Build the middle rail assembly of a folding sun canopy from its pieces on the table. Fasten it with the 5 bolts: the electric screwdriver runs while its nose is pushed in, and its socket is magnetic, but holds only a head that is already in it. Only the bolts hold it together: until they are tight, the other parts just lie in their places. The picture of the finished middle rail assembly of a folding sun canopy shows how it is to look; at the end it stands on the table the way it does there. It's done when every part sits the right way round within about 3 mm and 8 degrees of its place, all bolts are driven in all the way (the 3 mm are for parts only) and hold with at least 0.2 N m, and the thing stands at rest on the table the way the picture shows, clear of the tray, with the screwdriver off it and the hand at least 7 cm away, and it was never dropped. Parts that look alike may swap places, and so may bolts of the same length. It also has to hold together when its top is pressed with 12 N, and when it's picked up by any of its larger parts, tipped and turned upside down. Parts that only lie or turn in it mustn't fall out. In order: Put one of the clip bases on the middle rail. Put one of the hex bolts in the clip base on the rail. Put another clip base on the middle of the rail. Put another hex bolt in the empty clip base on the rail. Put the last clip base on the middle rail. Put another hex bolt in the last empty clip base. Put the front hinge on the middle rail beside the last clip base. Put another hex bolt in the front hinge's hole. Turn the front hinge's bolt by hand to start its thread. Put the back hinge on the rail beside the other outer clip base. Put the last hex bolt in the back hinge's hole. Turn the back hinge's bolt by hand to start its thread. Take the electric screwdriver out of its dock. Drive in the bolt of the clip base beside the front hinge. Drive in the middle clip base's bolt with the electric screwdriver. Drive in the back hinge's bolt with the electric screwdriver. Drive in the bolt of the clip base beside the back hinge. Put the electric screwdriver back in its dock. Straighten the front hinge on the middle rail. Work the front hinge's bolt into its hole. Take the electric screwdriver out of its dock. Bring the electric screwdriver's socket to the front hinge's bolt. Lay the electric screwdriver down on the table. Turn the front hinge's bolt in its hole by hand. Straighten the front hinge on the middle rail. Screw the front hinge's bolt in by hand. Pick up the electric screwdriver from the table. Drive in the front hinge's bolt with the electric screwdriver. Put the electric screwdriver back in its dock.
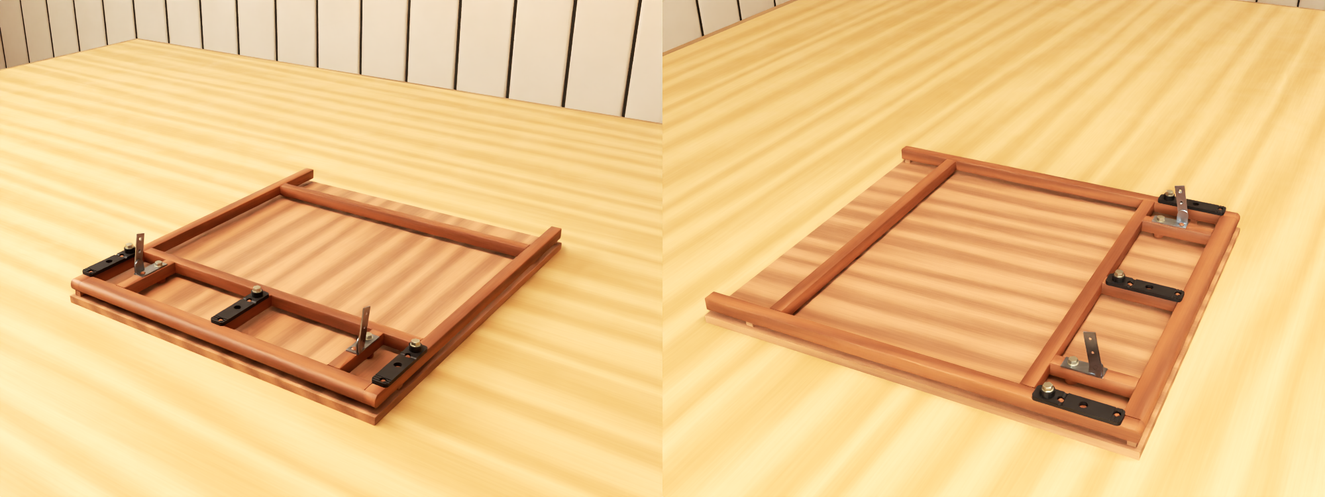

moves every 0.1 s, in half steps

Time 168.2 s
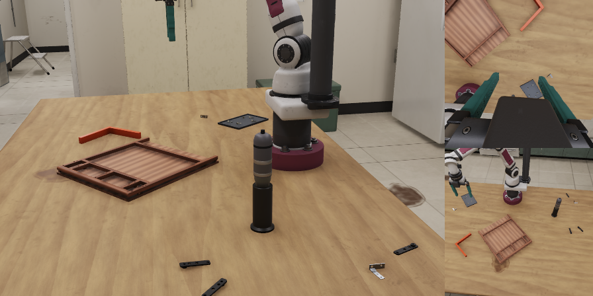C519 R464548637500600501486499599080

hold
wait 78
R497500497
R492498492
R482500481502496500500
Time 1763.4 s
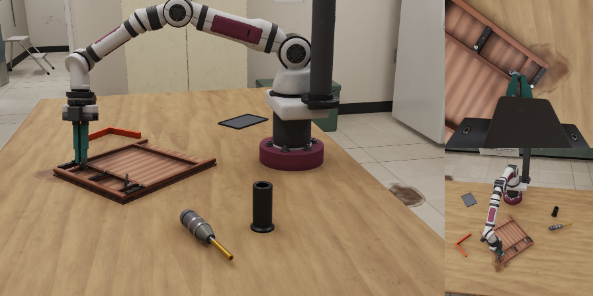C519 R409617565496597478402501519005

hold
hold
R505526495500496498500
hold
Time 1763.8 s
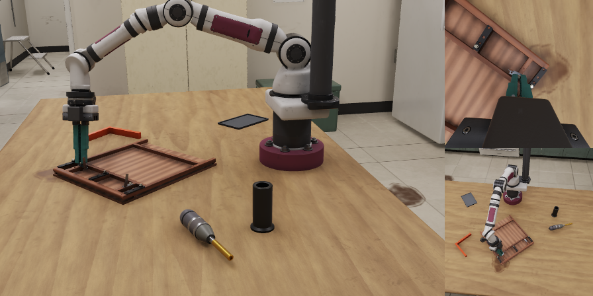C519 R409617565496597477401500517005

R503526495500496498500
hold
R503526495500496500500
R503526495502494500500
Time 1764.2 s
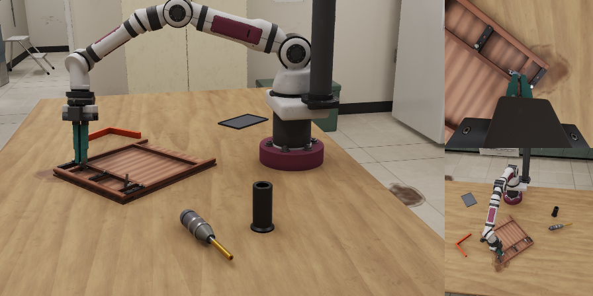C519 R409617565496597477401500515005

hold
hold
R503526495500496500500
hold
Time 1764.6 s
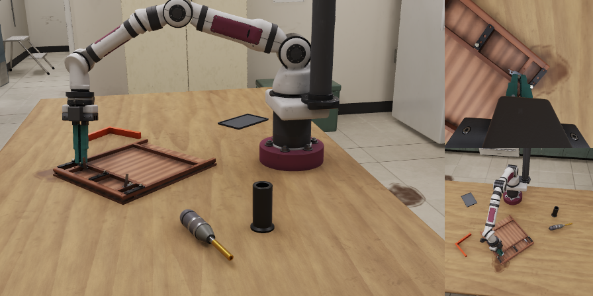C519 R409617565496597477401500513005

R503526495500496500500
hold
R503526495500496500500
hold
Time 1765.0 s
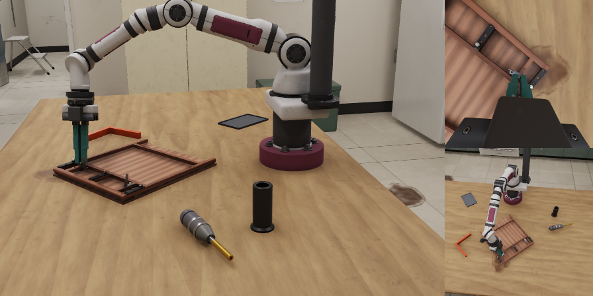C519 R409617565496597477401499512005

R505526495502494500500
hold
R505526495500496498500
R505526495500496498500
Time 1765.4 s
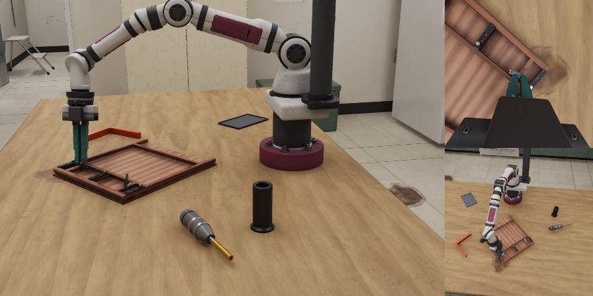C519 R409617565496597477401499511005

hold
R505526495500496498500
R505526495500496498500
hold
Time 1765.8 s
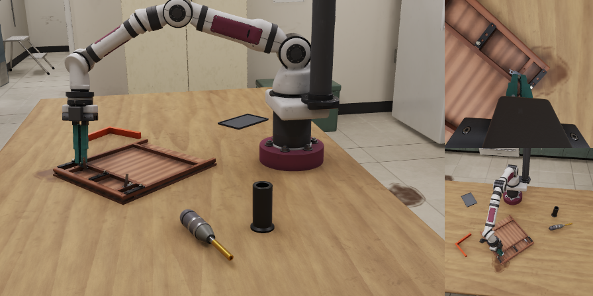C519 R409617565496597477400499509005

R505526495502494500500
hold
hold
R505526495500496498500
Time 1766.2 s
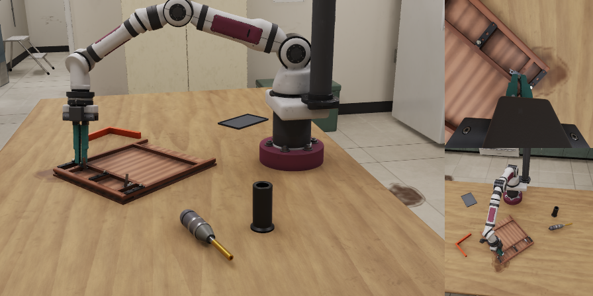C519 R409617565496597477400498507005

hold
R505526495500496498500
hold
R503526495500496498500
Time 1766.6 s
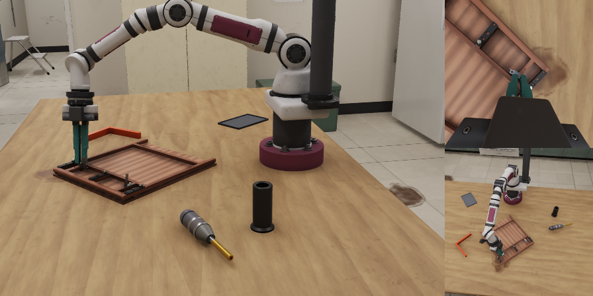C519 R409617565496597477400498506005

hold
R503526495502496500500
R503526495502496500500
hold
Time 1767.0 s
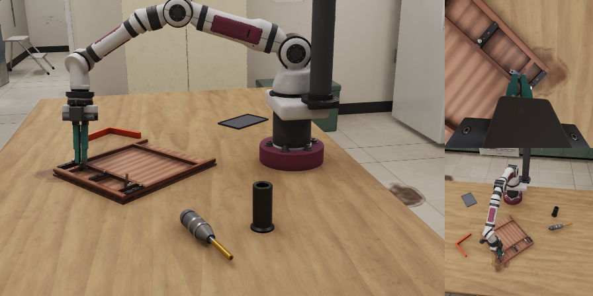C519 R409617565496597478400497505005

R503526495500496500500
hold
R503526495500494500500
hold
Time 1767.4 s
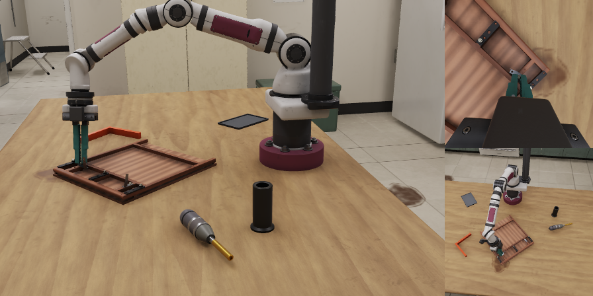C519 R409617565496597477400497503005

hold
R503526495502496498500
hold
R503526495500496500500
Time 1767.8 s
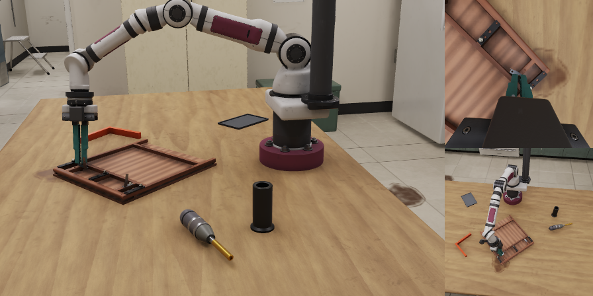C519 R409617565497597477400497501005

R503526495500496500500
hold
hold
R503526495502496500500
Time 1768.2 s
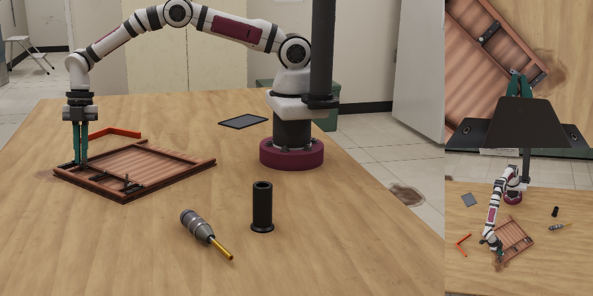C519 R409617565496597477400496500005

hold
R503526495500496500500
R503526495500496498500
R503526495500496498500
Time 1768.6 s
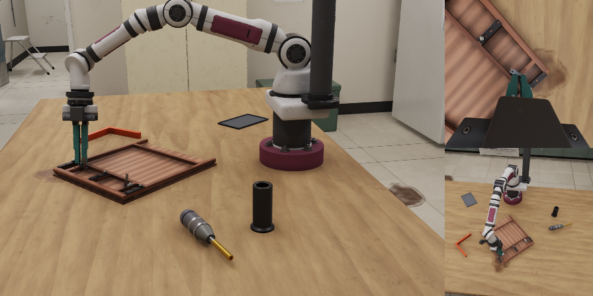C519 R409617565497597477400496498005

R503526495502496500500
R503526495502496500500
hold
R503526495500496498500
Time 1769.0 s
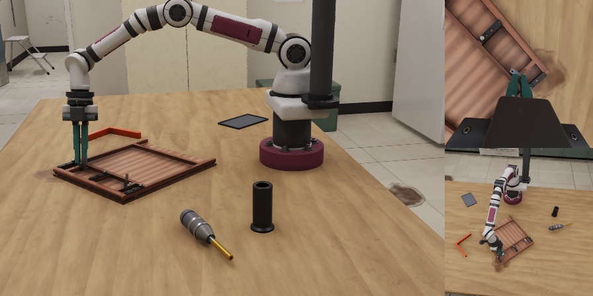C519 R409617565496597478400496497005

R503526495500494500500
hold
hold
R503526495502496498500
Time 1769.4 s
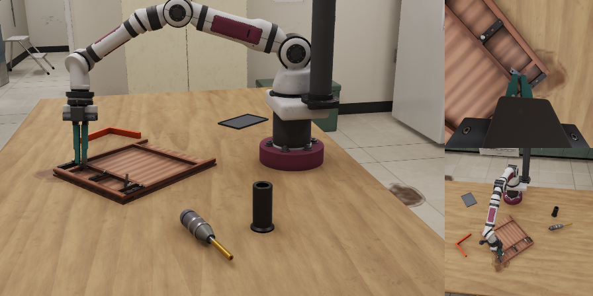C519 R409617565496597477400495495005

hold
R503526495500496500500
R503526495500496500500
hold
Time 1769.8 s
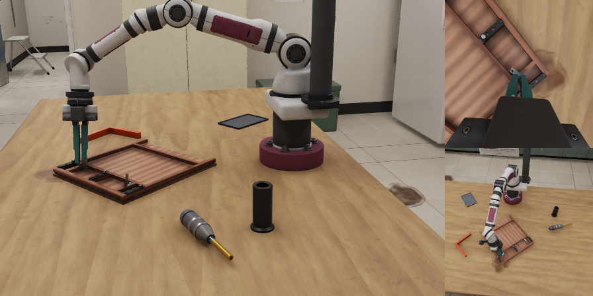C519 R409617565496597477400495494005

hold
R505526495500496500500
hold
hold
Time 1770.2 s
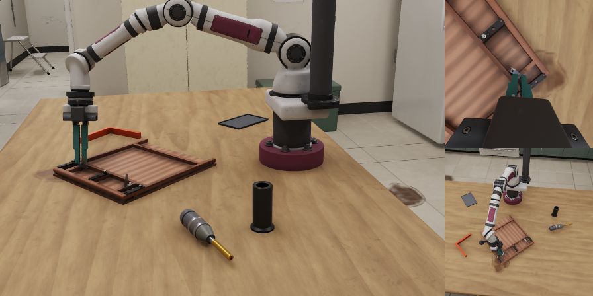C519 R409617565496597477400494493005

hold
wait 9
R505522495500500498509
R505514497
R504508499501512494500
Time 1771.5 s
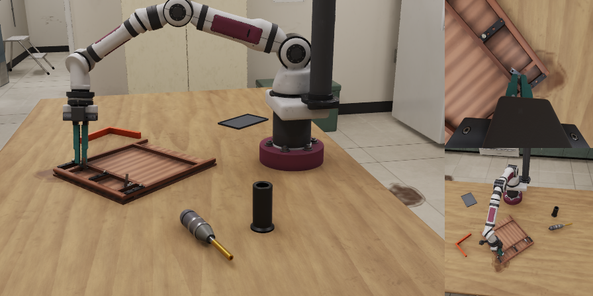C519 R409617565496597477400494493006

R504508499501536488500
R504508499499544487500
hold
R504508499499508496500
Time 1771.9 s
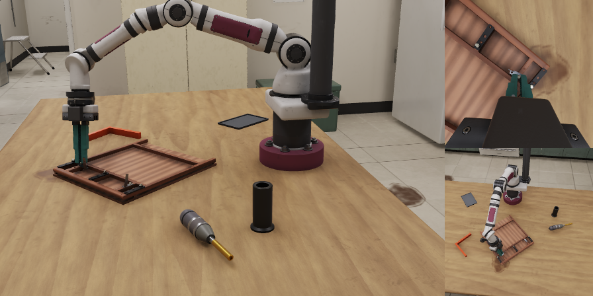C519 R409617565496597477401500515006

R504508499500502498500
hold
hold
R504508499500500498490
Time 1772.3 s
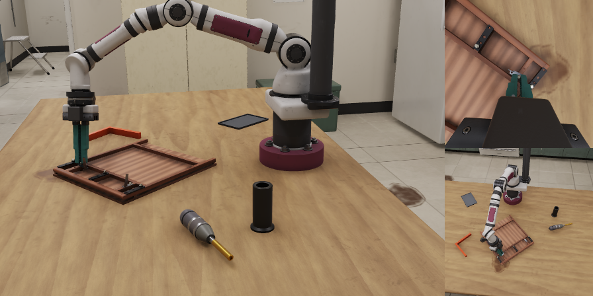C519 R409617565496597478401500516006

hold
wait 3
R504510499
R503514497
R503516497
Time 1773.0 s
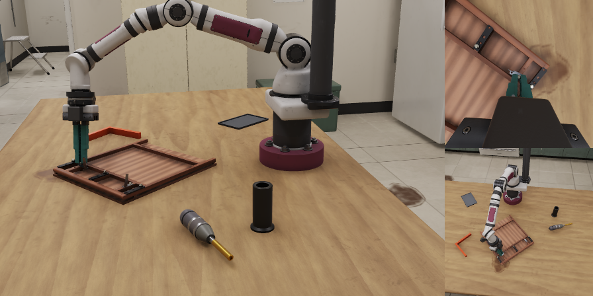C519 R409617565496597478401500516005

R503520497
R503524495
R503526495
R503528495
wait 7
R503528495500498498500
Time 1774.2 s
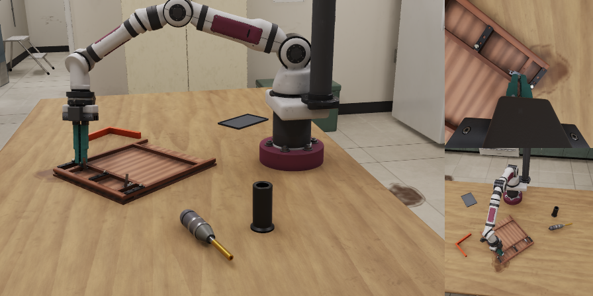C519 R409617565496597477401500516005

hold
R503528495500496500500
hold
R504528493500496500500
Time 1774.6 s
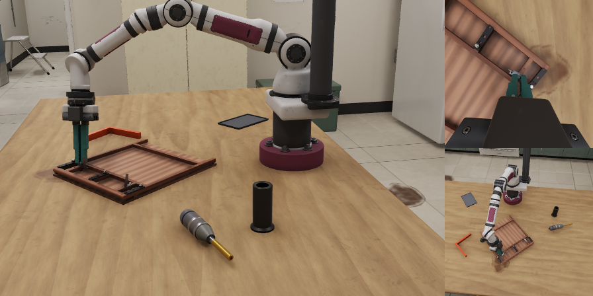C519 R409617565496597477401500515005

hold
R504528493500496498500
R504528493500496498500
R504528493500496500500
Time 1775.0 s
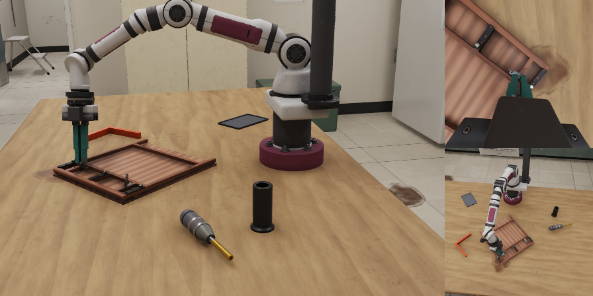C519 R409617565497597477401500514005

R504528493500496500500
R504528493500496500500
hold
R503526495500494500500
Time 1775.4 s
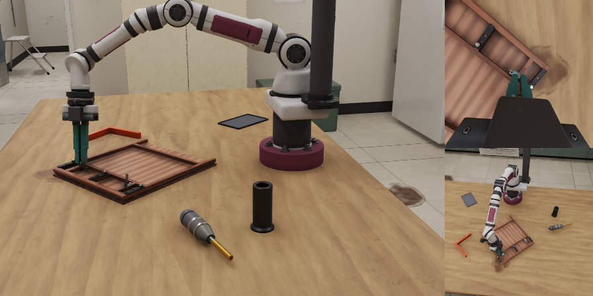C519 R409617565496597477401499512005

hold
hold
R504526493500496498500
hold
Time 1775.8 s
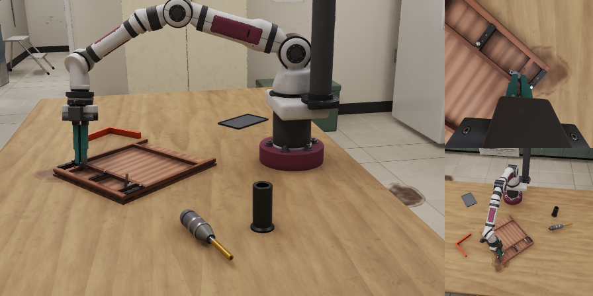C519 R409617565497597477401499510005

R504528493500496500500
R504528493500496500500
R503528495500496500500
R503528495500494500500
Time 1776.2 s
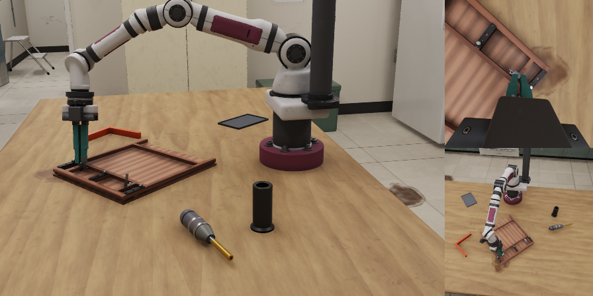C519 R409617565496597477400499509005

hold
hold
R503528495502496500500
hold
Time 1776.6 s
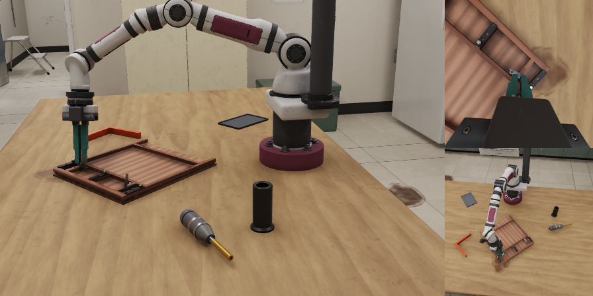C519 R409617565496597477400498507005

hold
R503528495500496498500
R503526495500494498500
hold
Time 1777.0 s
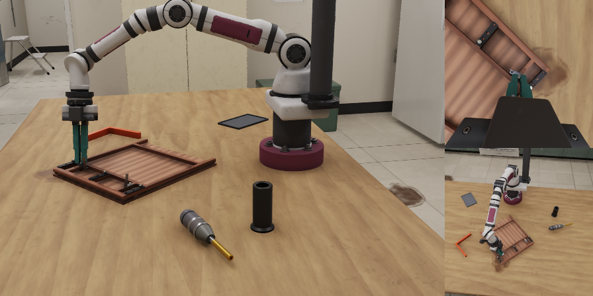C519 R409617565497597477400498506005

R503528495500496500500
R503528495500496500500
R503528495502496500500
R503528495502496500500
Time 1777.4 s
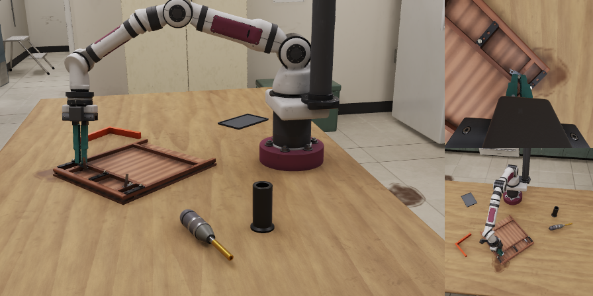C519 R409617565497597478400497504005

hold
R503528495500496500500
R503528495500494500500
hold
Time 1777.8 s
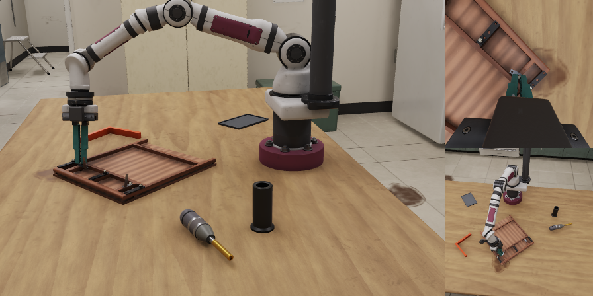C519 R409617565496597477400497502005

hold
R503528495502496500500
hold
hold
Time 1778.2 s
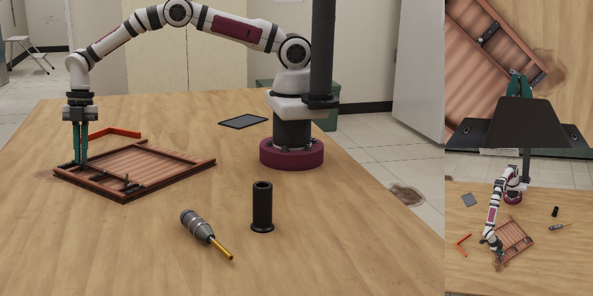C519 R409617565496597477400496502005

R503528495500496498500
R505528495500494498500
hold
R505528495502496500500
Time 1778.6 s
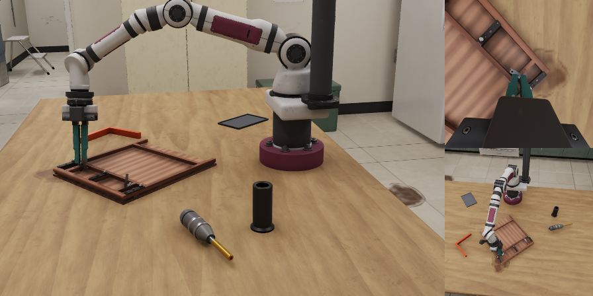C519 R409617565497597477400496500005

R505528495502496500500
R503528495
R503528495500496498500
R503528495500494498500
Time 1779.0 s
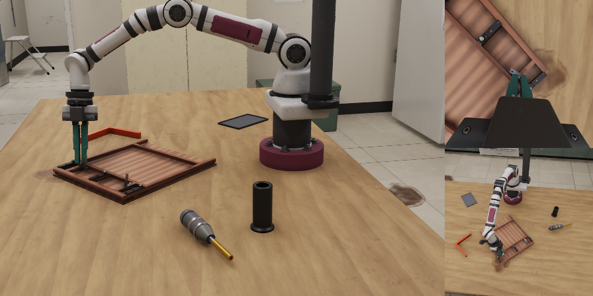C519 R409617565497597477400496498005

hold
R503528495502496500500
R503528495502496500500
R503528495500496500500
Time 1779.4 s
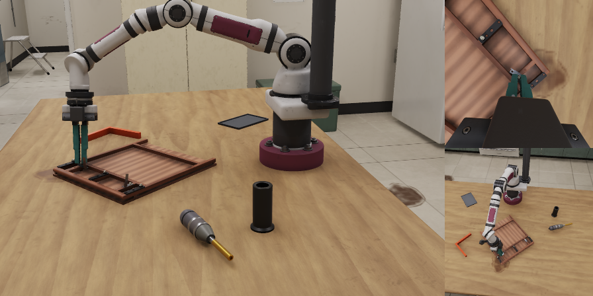C519 R409617565497597478400496497005

R503528495500496500500
hold
R503528495502496500500
hold
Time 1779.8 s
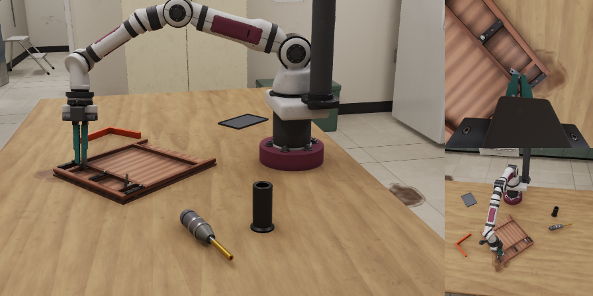C519 R409617565496597478400495495005

R503528495500494500500
hold
hold
R503528495502496498500
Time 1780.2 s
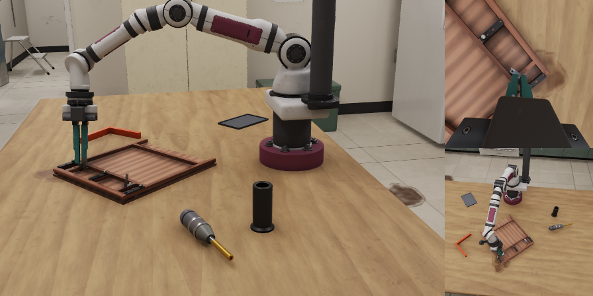C519 R409617565496597477400495494005

hold
R503528495500496500500
R503528495500496500500
R505528495502496500500
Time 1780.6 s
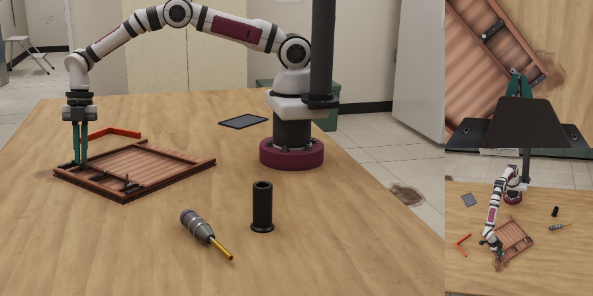C519 R409617565497597477400495492005

R505528495502496500500
R505528495500496500500
R505528495500496498500
R505530495500494498500
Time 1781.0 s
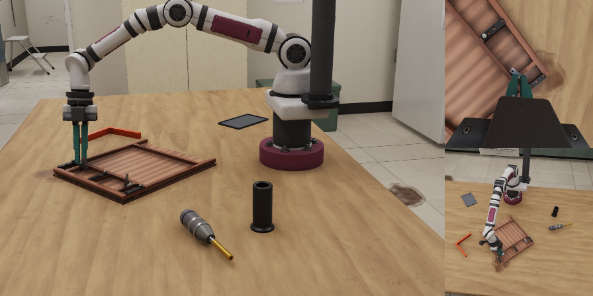C519 R409617565496597477401494491005

hold
hold
R505530495502496500500
R505528495
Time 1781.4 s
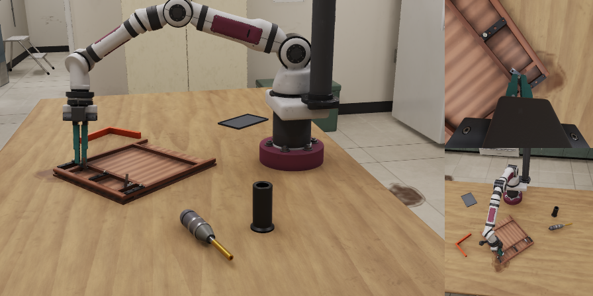C519 R409617565496597477401493489005

R505528495502496498500
R503528495500496498500
R503528495500496498500
hold
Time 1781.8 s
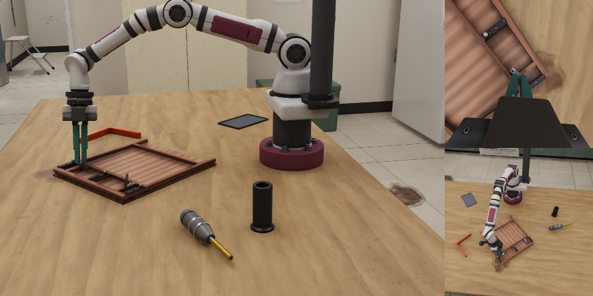C519 R409617565497597477401494488005

R503528495502496500500
R503528495502494500500
hold
hold
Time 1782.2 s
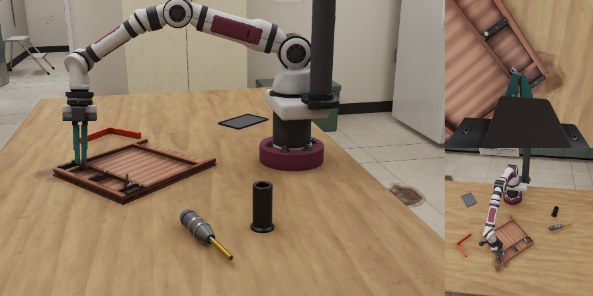C519 R409617565496597478401493486005

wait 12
R503526495500498500509
R503520497
R504510499500500498500
R504508499499518494500
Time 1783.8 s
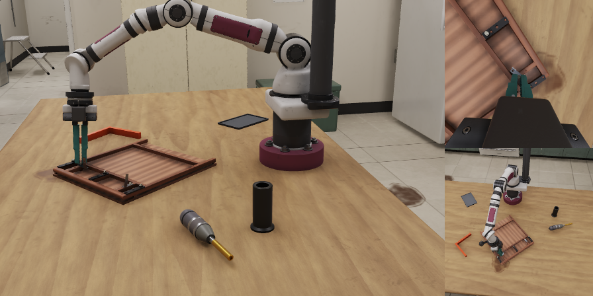C519 R409617565496597477401493486006

R504506499499540487500
R504506499500538490509
R504508499501520494500
hold
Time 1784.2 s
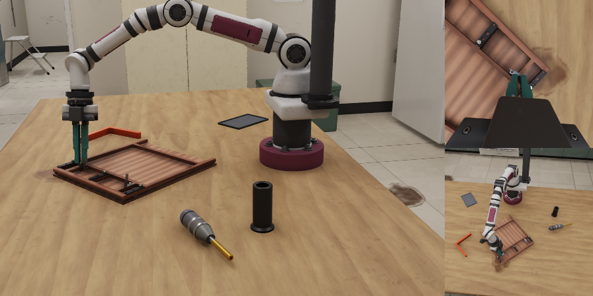C519 R409617565496597478400498507006

hold
hold
R504506499500500498490
hold
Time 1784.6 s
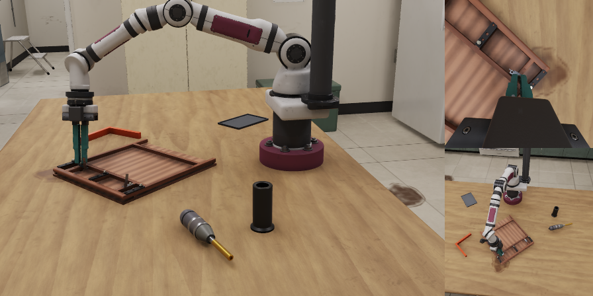C519 R409617565496597478400498508005

hold
hold
R504508499
R505510497
R505514497
R505518495
R505522495
R506524493
R504528493
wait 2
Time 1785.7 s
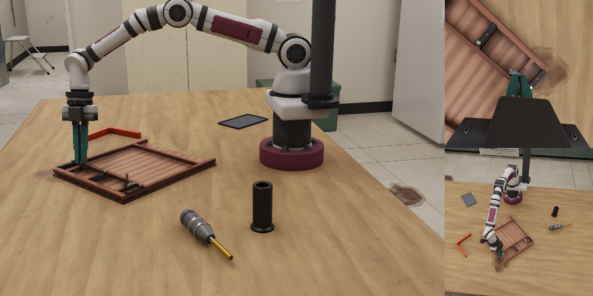C519 R409617565497597478400498508005

hold
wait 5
R504528493500498500500
hold
R504528493500496500500
